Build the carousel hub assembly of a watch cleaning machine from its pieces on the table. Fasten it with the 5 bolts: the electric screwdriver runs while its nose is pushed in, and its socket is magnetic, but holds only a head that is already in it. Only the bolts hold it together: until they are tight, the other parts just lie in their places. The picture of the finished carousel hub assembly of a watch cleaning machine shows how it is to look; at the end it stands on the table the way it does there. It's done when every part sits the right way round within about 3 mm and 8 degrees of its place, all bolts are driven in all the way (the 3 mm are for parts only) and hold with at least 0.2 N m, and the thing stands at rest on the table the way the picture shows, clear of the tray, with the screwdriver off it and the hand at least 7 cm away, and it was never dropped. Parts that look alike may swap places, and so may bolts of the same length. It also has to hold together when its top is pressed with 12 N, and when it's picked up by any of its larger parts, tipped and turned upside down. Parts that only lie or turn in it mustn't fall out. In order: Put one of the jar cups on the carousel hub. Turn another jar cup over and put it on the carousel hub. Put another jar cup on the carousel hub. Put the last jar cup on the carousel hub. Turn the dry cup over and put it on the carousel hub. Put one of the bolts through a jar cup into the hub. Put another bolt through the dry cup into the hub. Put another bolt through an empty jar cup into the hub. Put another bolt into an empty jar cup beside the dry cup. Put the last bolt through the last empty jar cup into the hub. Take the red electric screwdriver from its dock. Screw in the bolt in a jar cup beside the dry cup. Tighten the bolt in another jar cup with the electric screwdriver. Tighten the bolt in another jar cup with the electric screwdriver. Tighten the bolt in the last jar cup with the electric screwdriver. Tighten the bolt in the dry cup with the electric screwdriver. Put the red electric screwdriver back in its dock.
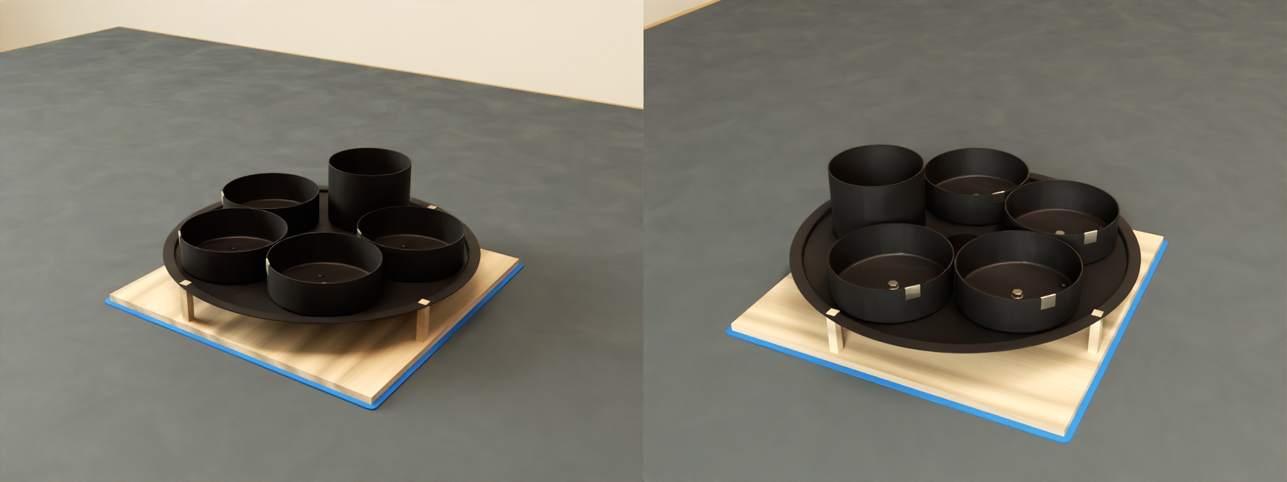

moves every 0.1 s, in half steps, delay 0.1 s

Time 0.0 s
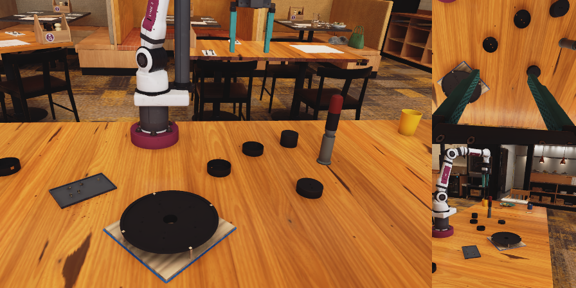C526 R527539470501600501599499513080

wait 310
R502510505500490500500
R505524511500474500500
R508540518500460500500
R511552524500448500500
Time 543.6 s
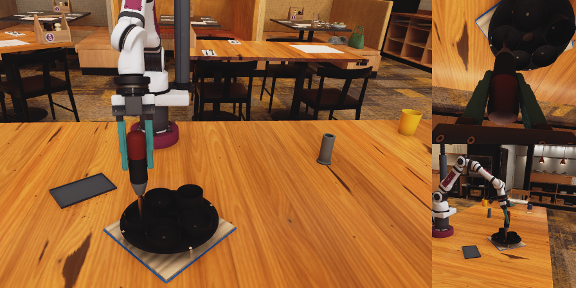C526 R468585394508595470597499523037

hold
hold
hold
hold
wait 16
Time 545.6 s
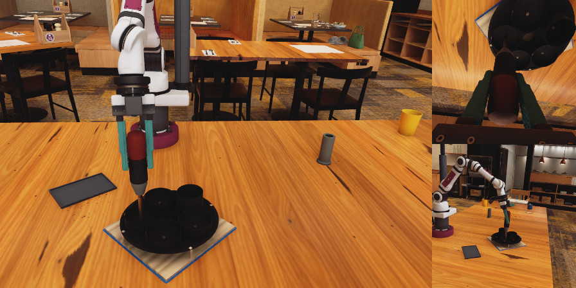C526 R468585394508595470597499523037

hold
hold
hold
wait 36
R500500500
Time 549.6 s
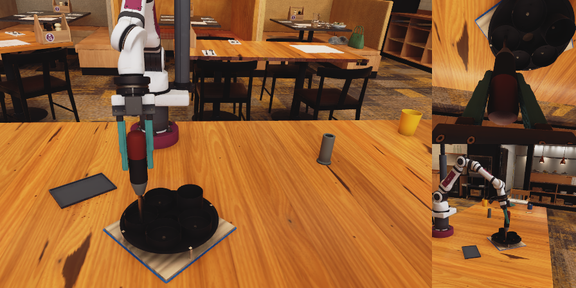C526 R468585394508595470597499523037

R501494502
R501494502
R501494502
R500492500
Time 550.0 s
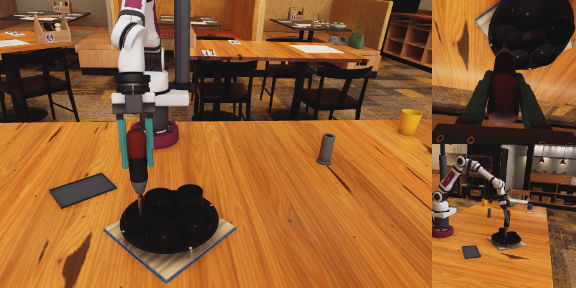C526 R468585394508595470597500523037

hold
R500496500
R500502500
hold
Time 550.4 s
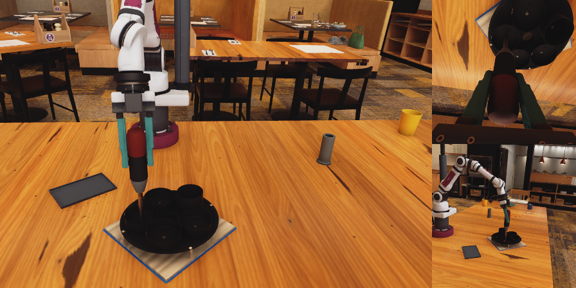C526 R468584394508595470597499523037

R500502500
R500502500
hold
R501504502
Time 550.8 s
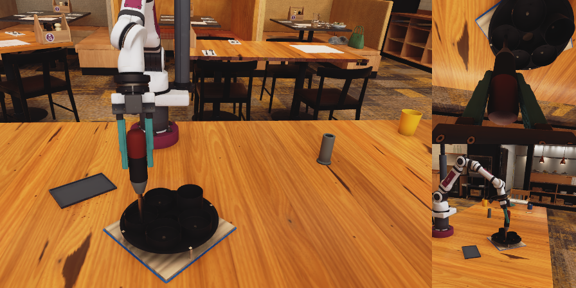C526 R468585394508595470597499523037

hold
R501504502
hold
R500504500
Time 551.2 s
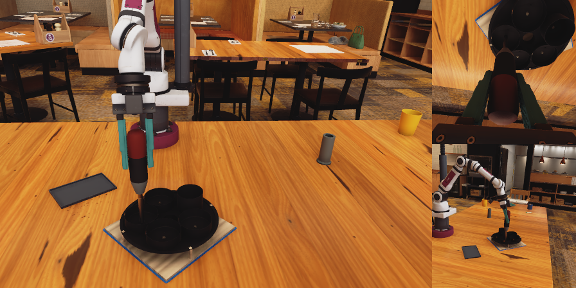C526 R468585394508595469597500523037

hold
R500506500
hold
hold
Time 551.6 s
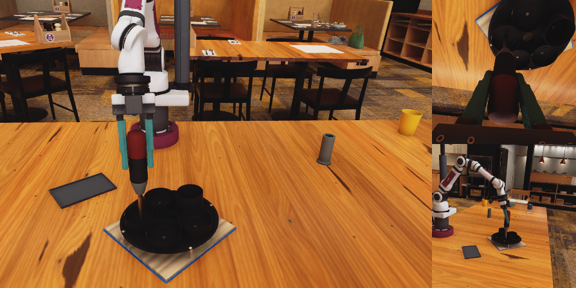C526 R468585394508595470597499523037

R501504502
hold
hold
R500506500
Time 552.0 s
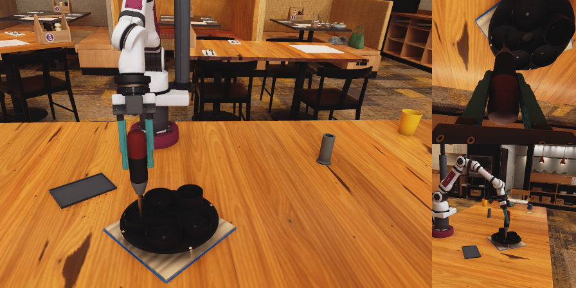C526 R468585394508595469597500523037

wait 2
R501506502
hold
R500506500
hold
R500508500
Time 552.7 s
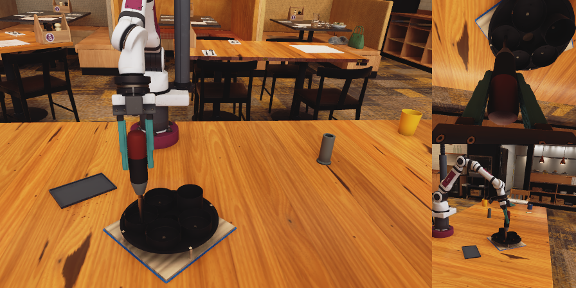C526 R468585394508595470597500523037

hold
hold
hold
hold
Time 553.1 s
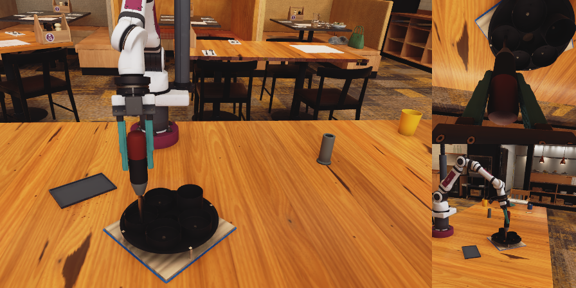C526 R468585394508595470597499523037

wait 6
R500504500
R500500500
R500496500
R500492500
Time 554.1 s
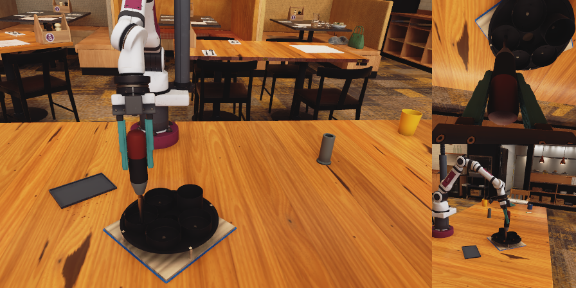C526 R468585394508595470597499523037

R500490500
R500488500
R500482500
R500474500
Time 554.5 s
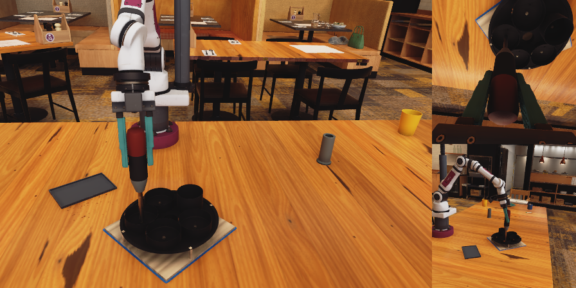C526 R468583394508595470597499523037

R502464504
R506458515
R514462531
R521476548
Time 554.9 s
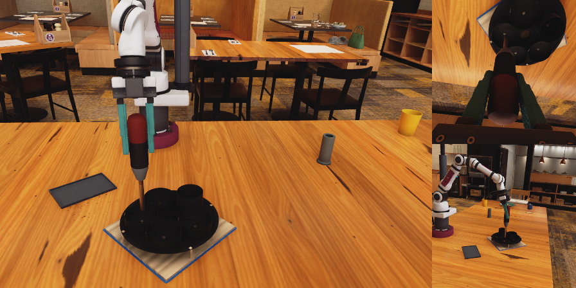C526 R468576396508595470597499523037

R525490557
R523498558
R519502548
R514504531
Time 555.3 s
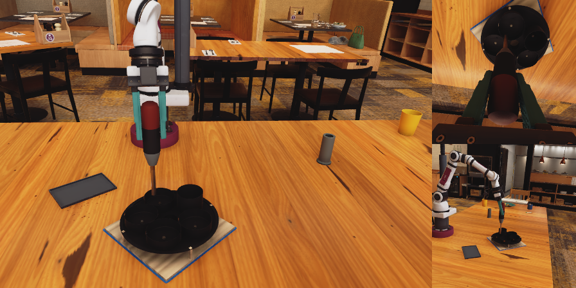C526 R473574408508595469597499523037

R510506517
R504504509
hold
R501500502
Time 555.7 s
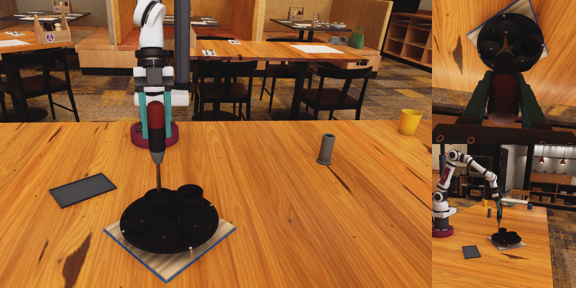C526 R475576411508595470597499523037

hold
hold
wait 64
R500502500
R500510500
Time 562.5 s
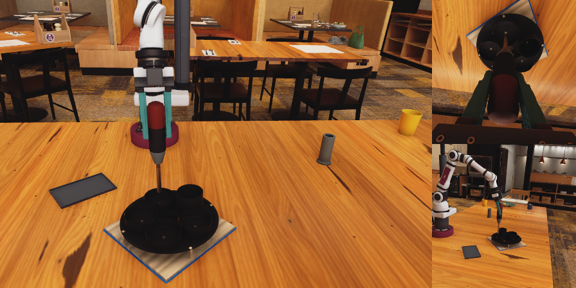C526 R475576411508595470597499523037

R500516500
R500520500
R498518501
R499514503
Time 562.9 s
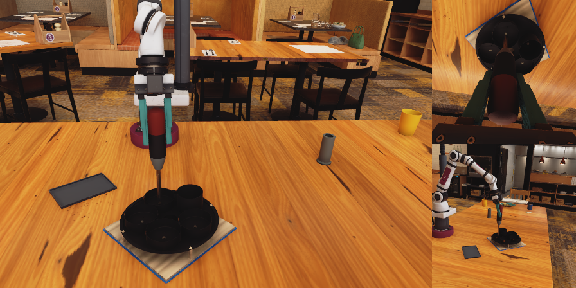C526 R475580411508595470597499523037

R498508501
R500504500
R500502500
R501502502
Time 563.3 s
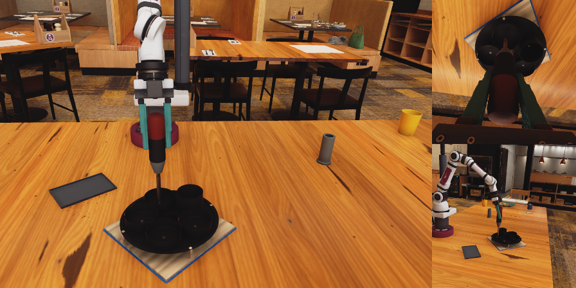C526 R475582411508595470597499523037

R501502502
R500502500
R500502500
R498502501
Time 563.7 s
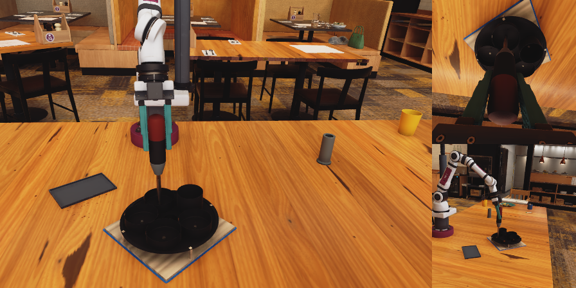C526 R475583411508595470597499523037

R501504502
R500506500
R500508500
hold
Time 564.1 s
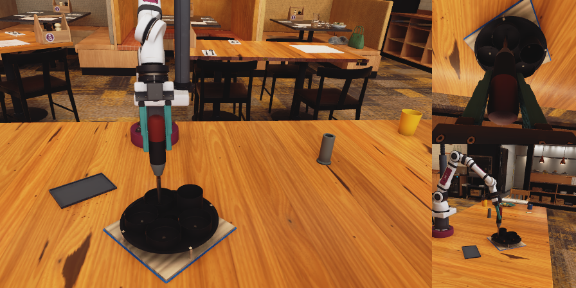C526 R475584411508595470597499523037

R500506500
R500506500
hold
hold
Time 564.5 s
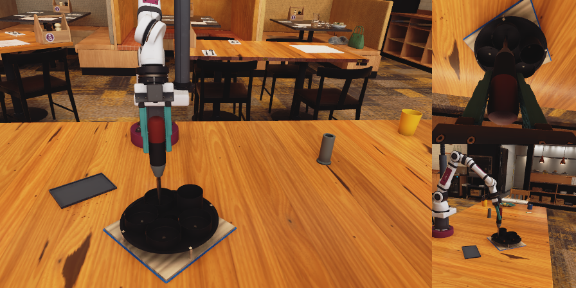C526 R475584411508595470597499523037

hold
R500506500
hold
hold
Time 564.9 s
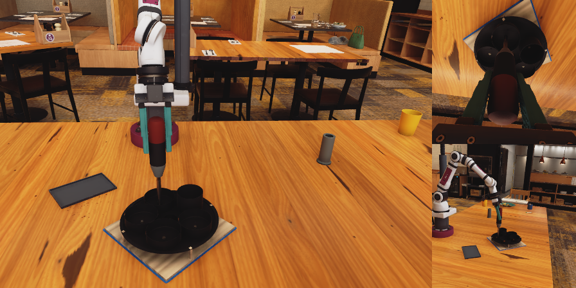C526 R475585411508595470597499523037

hold
R500506500
hold
R500506500
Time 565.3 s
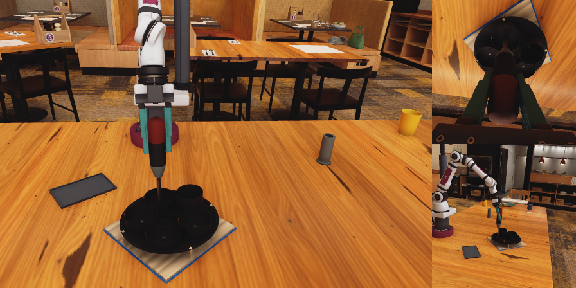C526 R475585411508595470597499523037

hold
R500506500
hold
R500506500
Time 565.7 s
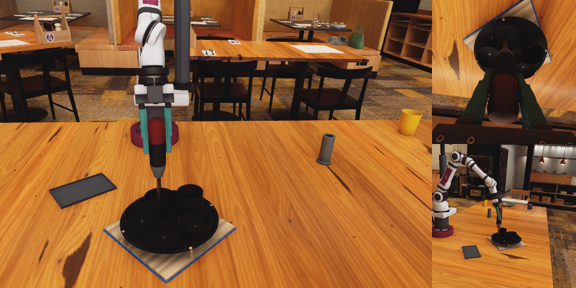C526 R475585411508595470597499523037

hold
R500506500
hold
R500506500
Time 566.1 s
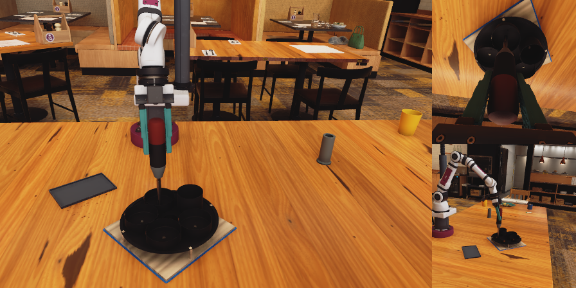C526 R475585411508595470597499523037

R500508500
hold
hold
hold
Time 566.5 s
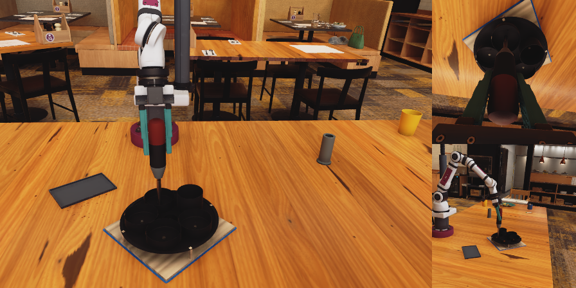C526 R475585411508595470597499524037

hold
hold
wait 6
R500504500
R500498500
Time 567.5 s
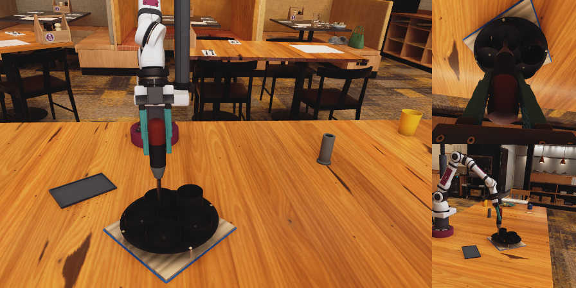C526 R475585411508595470597499523037

R500494500
R498492501
R498490501
R500486500
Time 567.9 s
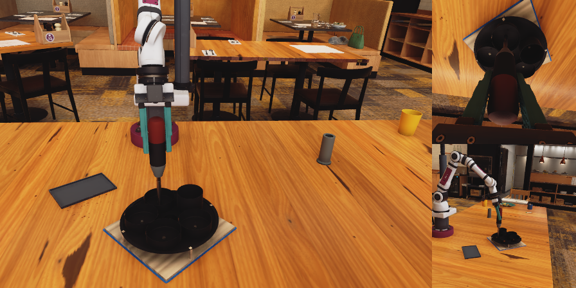C526 R475584411508595470597499523037

R500480500
R502472499
R502458499
R504444500
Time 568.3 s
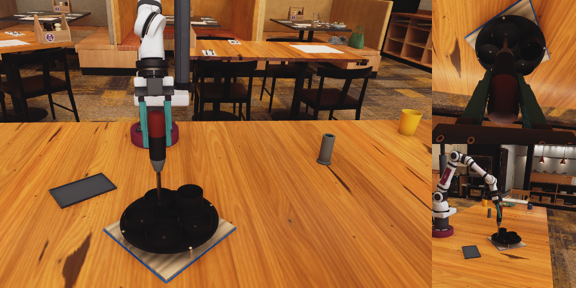C526 R475580411508595470597499523037

R517444499
R544462496
R564484491
R568494492
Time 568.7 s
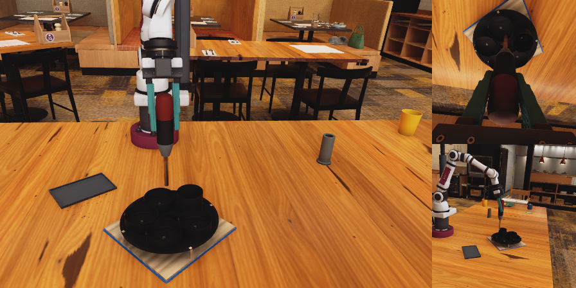C526 R481571411507595470597500523037

R560498493
R544504496
R525506498
R513504499
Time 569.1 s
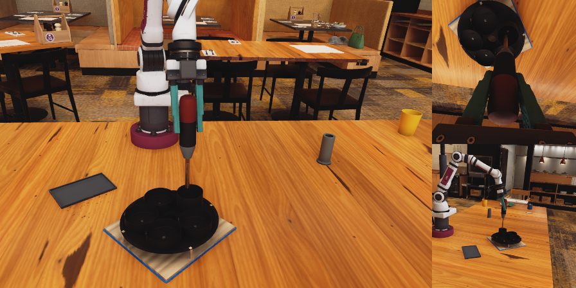C526 R492571410508595470597499523037

hold
hold
hold
hold
hold
hold
hold
hold
R500498500
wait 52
R500502500
R500510500
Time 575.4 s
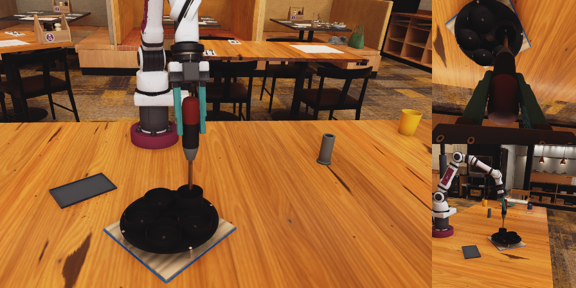C526 R493572409508595470597499523037

R498520501
R498526501
R498530501
R500528500
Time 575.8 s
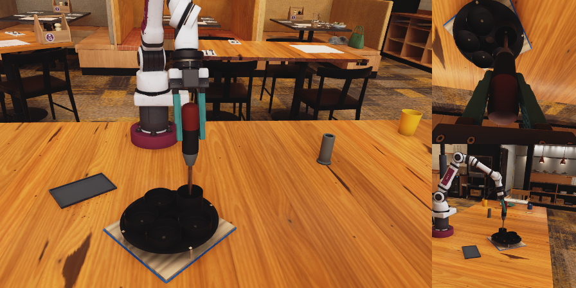C526 R493576409508595470597499523037

R500522500
R500514500
R499508503
R501504502
